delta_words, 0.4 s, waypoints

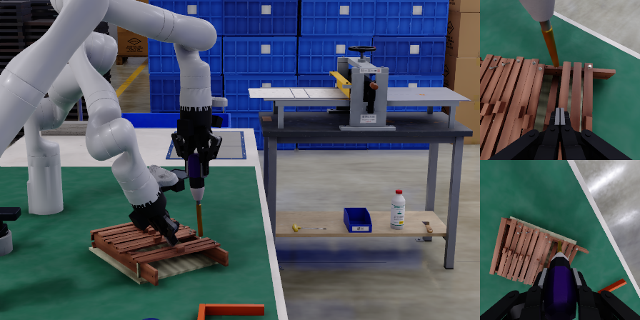R -101 441 1692, 1 100 -4, 84 -3 -54, 34. L -162 593 1621, 34 85 41, 68 8 -73, 0. Camera 669, 0 24 97, 100 0 0

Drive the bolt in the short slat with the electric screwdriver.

R left 1 tipleft 1 close 34 L left 1 down 11 away 1 tipleft 1 open 1
